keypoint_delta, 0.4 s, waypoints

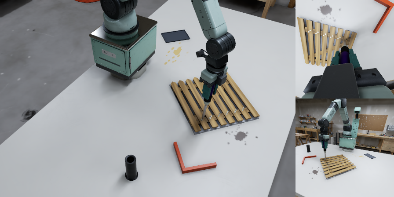R 239 779 778, -1 100 1, -75 0 -66, 29. Camera 958, 0 72 69, 100 0 0

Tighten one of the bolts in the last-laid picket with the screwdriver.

R500503499478499483522500522
